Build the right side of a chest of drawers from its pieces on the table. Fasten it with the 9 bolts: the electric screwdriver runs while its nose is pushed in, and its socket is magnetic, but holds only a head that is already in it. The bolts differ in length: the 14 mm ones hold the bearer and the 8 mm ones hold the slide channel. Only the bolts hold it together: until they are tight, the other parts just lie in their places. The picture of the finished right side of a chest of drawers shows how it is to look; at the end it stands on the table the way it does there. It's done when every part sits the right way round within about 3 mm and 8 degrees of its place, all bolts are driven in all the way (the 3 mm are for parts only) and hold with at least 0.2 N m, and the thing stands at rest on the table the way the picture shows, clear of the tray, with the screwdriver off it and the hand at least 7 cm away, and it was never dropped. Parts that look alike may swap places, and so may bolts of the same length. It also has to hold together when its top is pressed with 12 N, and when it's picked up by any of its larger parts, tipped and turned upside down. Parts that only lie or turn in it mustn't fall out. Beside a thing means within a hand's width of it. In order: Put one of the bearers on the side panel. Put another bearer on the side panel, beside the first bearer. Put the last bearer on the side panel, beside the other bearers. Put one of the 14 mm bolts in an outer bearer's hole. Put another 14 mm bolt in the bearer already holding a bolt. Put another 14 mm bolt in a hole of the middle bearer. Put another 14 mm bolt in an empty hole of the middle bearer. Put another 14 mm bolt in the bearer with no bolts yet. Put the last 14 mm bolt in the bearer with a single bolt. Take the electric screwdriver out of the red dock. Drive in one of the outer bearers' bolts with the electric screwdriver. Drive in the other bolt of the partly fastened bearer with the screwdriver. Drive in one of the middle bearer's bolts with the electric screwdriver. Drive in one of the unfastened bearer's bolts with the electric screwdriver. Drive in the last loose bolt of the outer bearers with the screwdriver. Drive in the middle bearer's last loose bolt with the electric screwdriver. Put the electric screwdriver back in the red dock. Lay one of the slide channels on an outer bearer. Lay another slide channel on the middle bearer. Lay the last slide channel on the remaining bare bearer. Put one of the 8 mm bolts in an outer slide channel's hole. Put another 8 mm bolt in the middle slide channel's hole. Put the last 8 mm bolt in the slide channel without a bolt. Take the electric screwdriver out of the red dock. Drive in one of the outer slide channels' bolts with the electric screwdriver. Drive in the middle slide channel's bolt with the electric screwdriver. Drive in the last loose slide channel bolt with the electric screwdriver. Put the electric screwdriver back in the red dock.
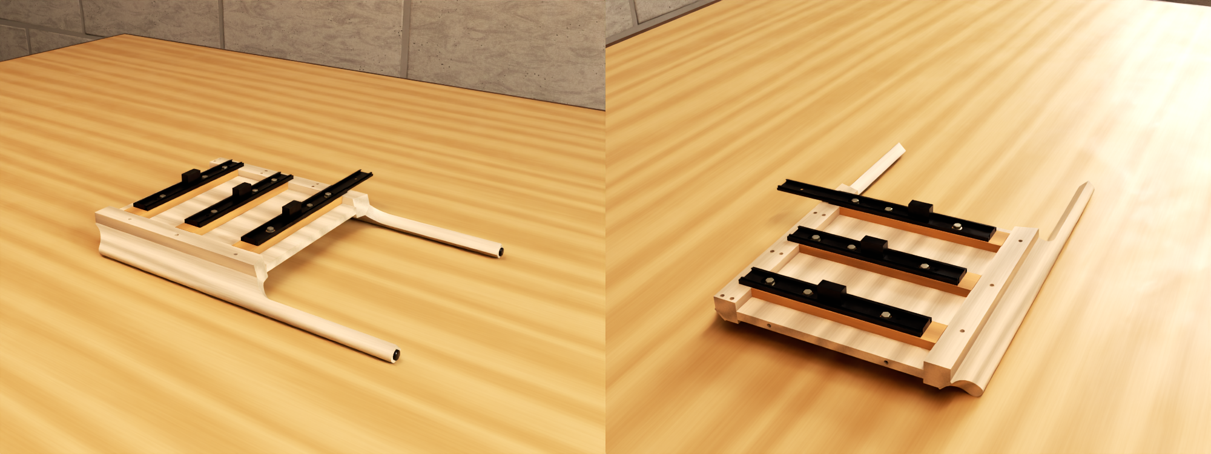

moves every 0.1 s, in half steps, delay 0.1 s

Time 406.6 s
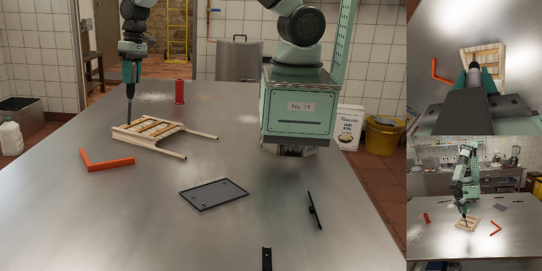C521 R442572555491599485550517585035e504463536

R516508526481500510500
R516508526481500510500
R516510526481500510500e504502555
R516512526480500512500
R516512526480500512500
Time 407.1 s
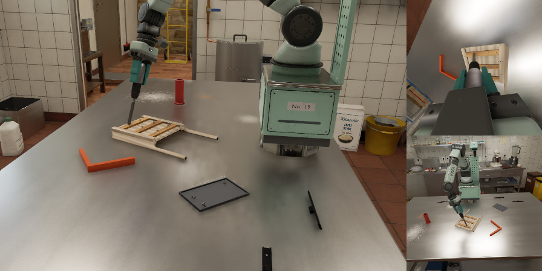C521 R445574561481593468547537580035e507461553

R515512523481500510500
R512508520484500507500
R510500513490500505500
R504490506
R502482501500500500500
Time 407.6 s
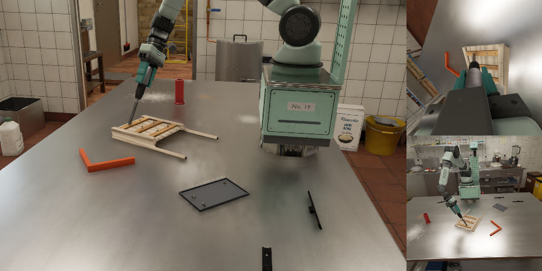C521 R449576566474585454544553573035e508463566

R501474486511500494500
R502468467520500487500
R500462444532498478500
R503464428541498473500
R502472419545500473500
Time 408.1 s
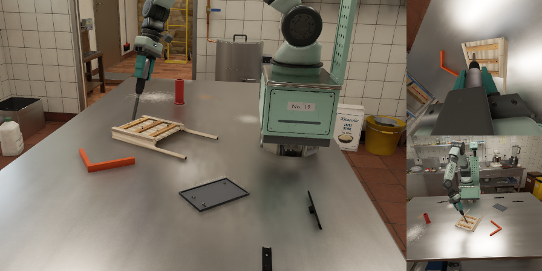C521 R450569558485594470548534581034e510457554

R504484424544500476500
R505494439533500483500
R503502460521500489500
R500504483510500495500
hold
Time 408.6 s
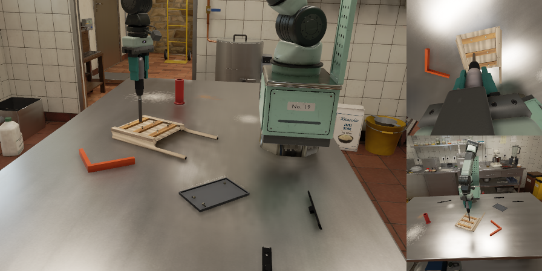C521 R450566543500600499551501586034e512457525

hold
hold
hold
R500498500
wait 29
R503500499
R508502497
R509506495
R508508497
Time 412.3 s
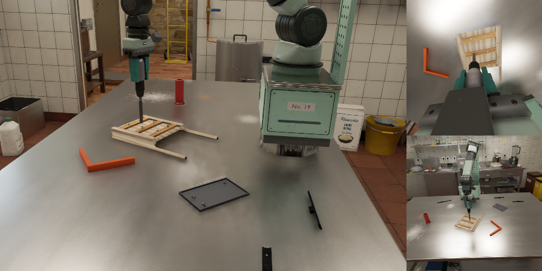C521 R451567542500600500551500586034e512457523

R505508498e497506490
R503508499
R500510500
R500508500
R500506500
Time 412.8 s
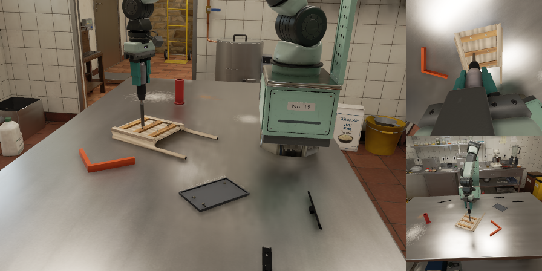C521 R452570542500600500551500586034e511458522

R500508500
R500512500
R498512499
R500512500
R501514498
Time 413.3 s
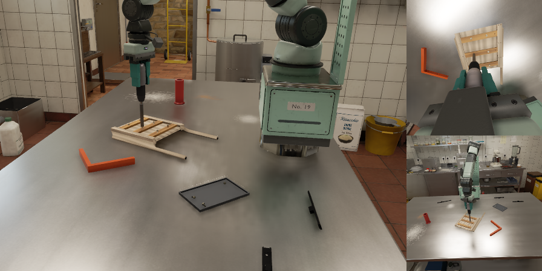C521 R452571542500600500551500586034e510459522

R500512500
R500512500
hold
hold
R503512499
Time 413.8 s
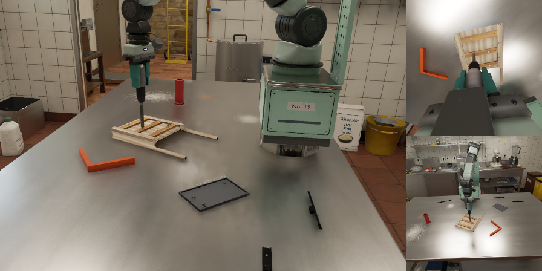C521 R452572542501600500551500586034e510459522

hold
R501512498
hold
R501514498
R503514499500500500500
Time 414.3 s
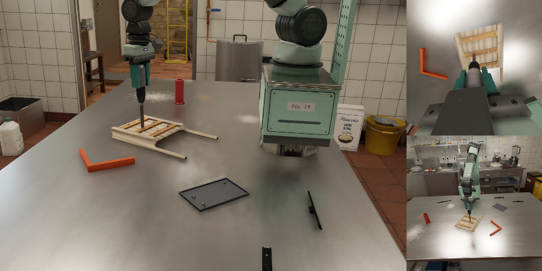C521 R452572542501600500551500586034e510459522

hold
hold
hold
R502512501
hold
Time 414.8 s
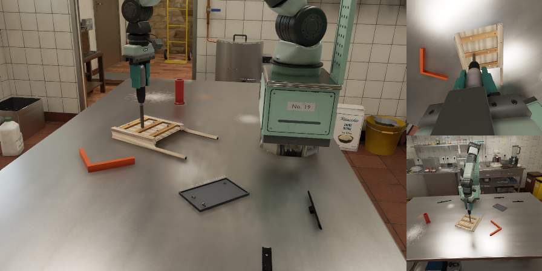C521 R452572542501600500551500586034e510460522

hold
hold
hold
R503512499
hold
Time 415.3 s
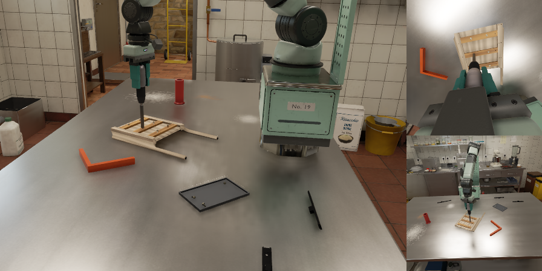C521 R452572542501600500551500586034e510460522

hold
hold
R502512501
hold
hold
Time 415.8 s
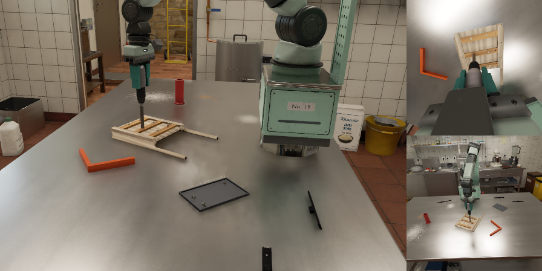C521 R452572542501600500551500586034e510460522

hold
hold
R502512501
hold
hold
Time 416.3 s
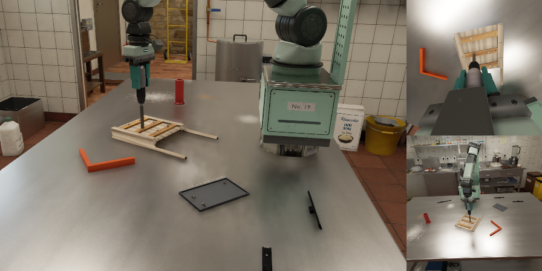C521 R452572542501600500551500586034e509460522

hold
R502512501
hold
R503512499
hold
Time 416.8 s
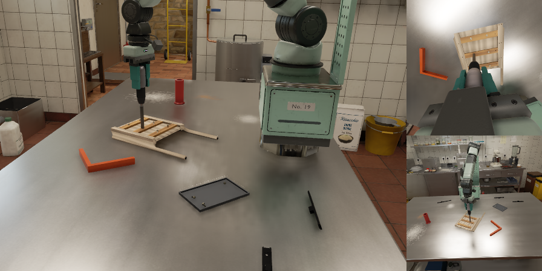C521 R452573542501600500551500586034e509460522

R502512501
R502512501
hold
R503512499
hold
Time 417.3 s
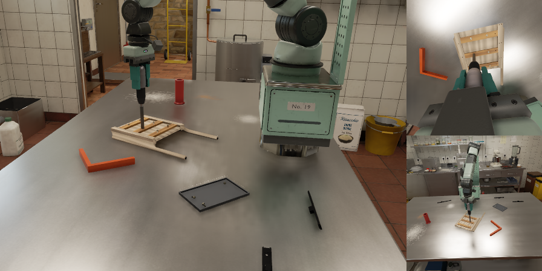C521 R452573542501600500550500586034e509460522

hold
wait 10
R502510501
R502502501
R505496504497500501500
R509498514491500507500
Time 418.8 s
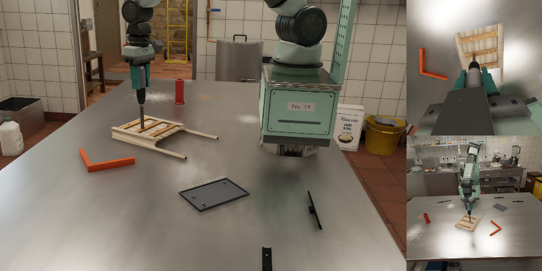C521 R452573542500600500551500586034e510460522

R516502524483502510500
R517502528480502512500
R518504526481500510500
R518506526481500510500
R519506527481500510500
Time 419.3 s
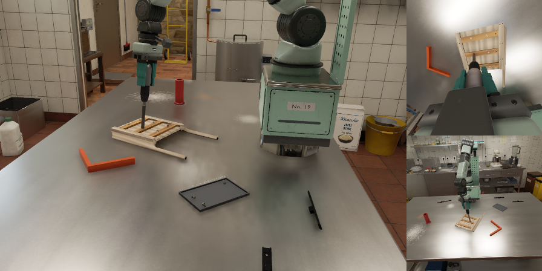C521 R455572547491598485550517585034e512454536

R518508526481500510500
R518510526481500510500
R516512526481500510500
R514514525482498508500
R514516525482498508500
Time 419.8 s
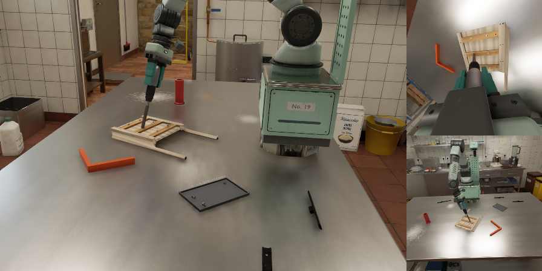C521 R459574554479592466547540579034e514453556

R515514523484500509500
R512508518489500506500
R509498510
R505488504
R503478493505500498500
